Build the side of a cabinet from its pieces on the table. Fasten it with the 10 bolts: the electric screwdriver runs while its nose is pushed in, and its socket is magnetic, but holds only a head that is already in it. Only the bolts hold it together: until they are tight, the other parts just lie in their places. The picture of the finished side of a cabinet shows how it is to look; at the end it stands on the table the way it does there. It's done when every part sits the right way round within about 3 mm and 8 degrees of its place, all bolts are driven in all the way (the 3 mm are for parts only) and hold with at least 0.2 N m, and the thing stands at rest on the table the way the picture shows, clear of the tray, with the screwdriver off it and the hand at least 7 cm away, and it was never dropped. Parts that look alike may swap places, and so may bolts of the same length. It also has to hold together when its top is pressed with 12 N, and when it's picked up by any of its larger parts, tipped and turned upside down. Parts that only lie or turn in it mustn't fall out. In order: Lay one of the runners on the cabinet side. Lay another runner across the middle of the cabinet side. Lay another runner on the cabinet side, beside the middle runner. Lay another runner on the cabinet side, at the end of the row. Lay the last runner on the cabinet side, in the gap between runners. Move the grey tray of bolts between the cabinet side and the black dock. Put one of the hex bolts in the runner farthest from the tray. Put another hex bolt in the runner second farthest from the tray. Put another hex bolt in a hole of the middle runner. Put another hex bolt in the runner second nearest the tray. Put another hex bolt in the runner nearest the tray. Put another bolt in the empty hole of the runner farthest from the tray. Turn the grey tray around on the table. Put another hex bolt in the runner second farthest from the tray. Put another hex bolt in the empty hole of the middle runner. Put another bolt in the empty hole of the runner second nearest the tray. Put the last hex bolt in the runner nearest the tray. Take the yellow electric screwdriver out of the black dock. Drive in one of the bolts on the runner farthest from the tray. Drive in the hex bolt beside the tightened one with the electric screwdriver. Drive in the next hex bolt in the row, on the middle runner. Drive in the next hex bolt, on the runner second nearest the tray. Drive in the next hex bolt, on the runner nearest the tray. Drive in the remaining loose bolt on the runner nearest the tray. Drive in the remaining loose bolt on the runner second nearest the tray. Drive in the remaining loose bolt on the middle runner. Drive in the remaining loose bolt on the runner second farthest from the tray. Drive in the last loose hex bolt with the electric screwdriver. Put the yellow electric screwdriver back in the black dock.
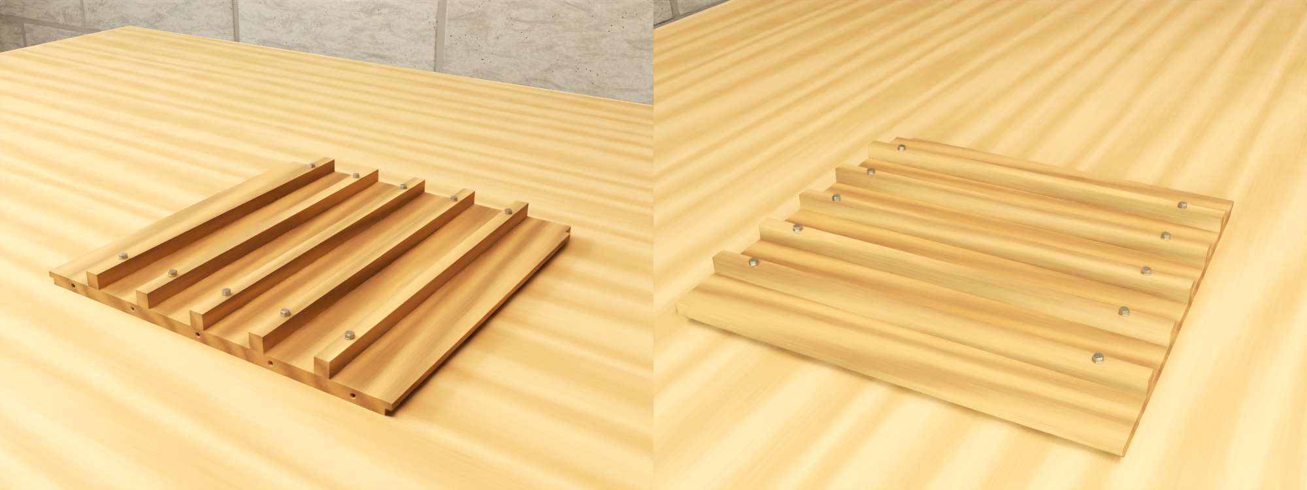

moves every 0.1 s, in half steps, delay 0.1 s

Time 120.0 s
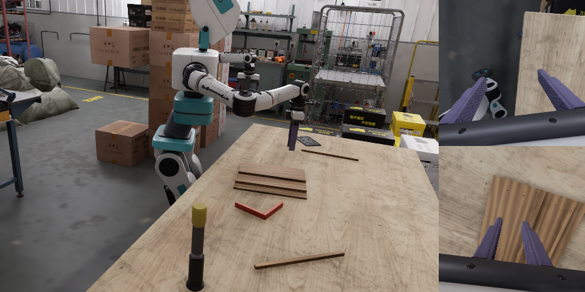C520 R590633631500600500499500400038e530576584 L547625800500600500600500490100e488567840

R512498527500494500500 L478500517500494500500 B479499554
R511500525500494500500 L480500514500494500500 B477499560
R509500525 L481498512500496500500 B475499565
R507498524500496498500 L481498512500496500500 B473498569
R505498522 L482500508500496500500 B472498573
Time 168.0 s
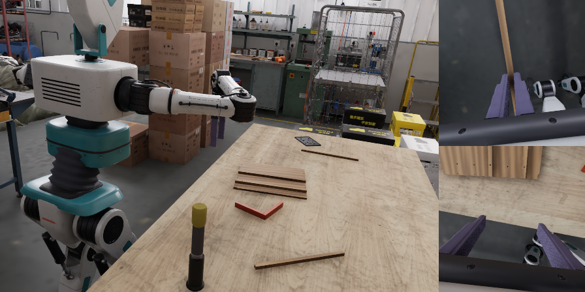C520 R509625610500600499472499404100e524568537 L360624683500600500590500457010e294576651

B508500499
R499498496 L500498498 B502500497
R502498490502502500500 L506498499502502500500 B501500491
R507500485500504500500 L516500504500504500500 B504500484
R511502480500504500500 L525500506500506500500 B506500477
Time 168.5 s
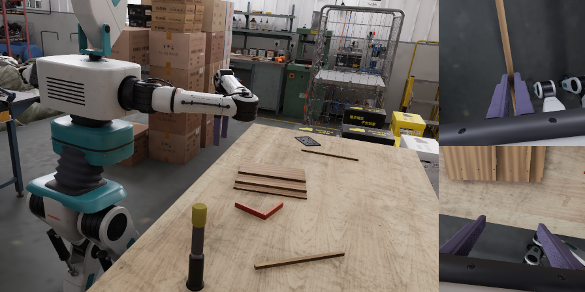C520 R512625610500600499470499405100e527568539 L365624687500600500589500454010e298576657

R512500476500506500500 L530500505500506500500 B508500470
R510500474500506500500 L528500502500506500500 B510500463
R508500473500506500500 L528500502500506500500 B512499457
R508500473500506500500 L528500502500506500500 B513499451
R508500475500506500500 L527500500502506500500 B514499446
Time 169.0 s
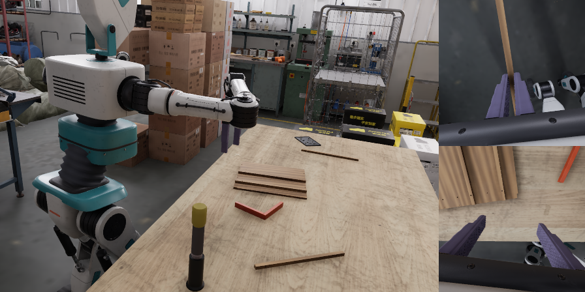C520 R522625590500600499452499412100e525567519 L394624694500600500578500438010e320577675

R503500476500506500500 L523500499502506500500 B515500440
R503500480 L521500499 B516499436
R503500480500504500500 L519500496500504500500 B517499432
R501500480500504500500 L520498494500504498500 B519499428
R498500481500504502500 L517498496500504498500 B520499424
